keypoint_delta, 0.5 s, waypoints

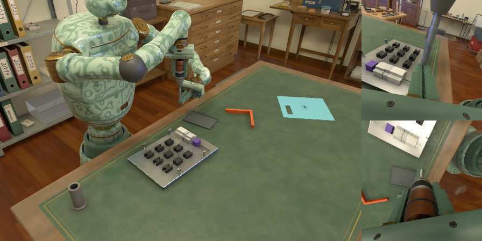R -6 498 1073, 0 100 -1, -99 0 10, 38. L -1 637 1082, -51 18 -84, -85 0 52, 2. Base. Camera 775, 0 57 82, 100 1 0

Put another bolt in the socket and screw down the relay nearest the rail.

R499499501491501499510501497 L499501501489499507512499492
